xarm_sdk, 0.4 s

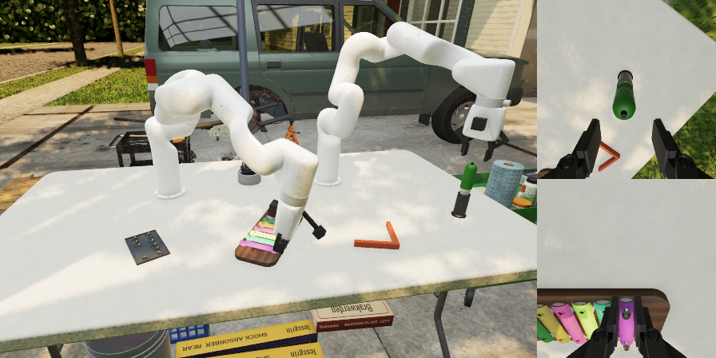R 540 26 808, -11 -18 -98, 85 -53 0, 17. L 425 694 999, 0 0 -100, 87 50 0, 60. Camera 1308 -144 1360, -90 16 -41, 17 99 0
right.set_servo_cartesian([540.4, 26.2, 807.8, -179.9, 12.1, 58.2])
right.set_gripper_position(163)
left.set_servo_cartesian([424.5, 694.3, 999.1, 180.0, 0.0, 119.7])
left.set_gripper_position(571)

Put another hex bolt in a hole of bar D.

right.set_servo_cartesian([539.1, 25.3, 817.5, -179.9, 12.1, 58.3])
right.set_gripper_position(247)
left.set_servo_cartesian([424.4, 694.4, 999.1, 180.0, 0.0, 119.7])
